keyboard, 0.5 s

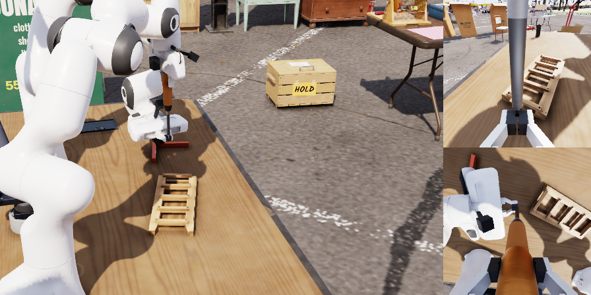R -157 616 1767, 1 100 0, 48 0 -88, 34. L -162 819 1776, 51 14 -85, -86 0 -52, 2. Camera 940, 1 43 90, 100 -2 0

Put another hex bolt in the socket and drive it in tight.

R> r1 q4 x34 L> x2
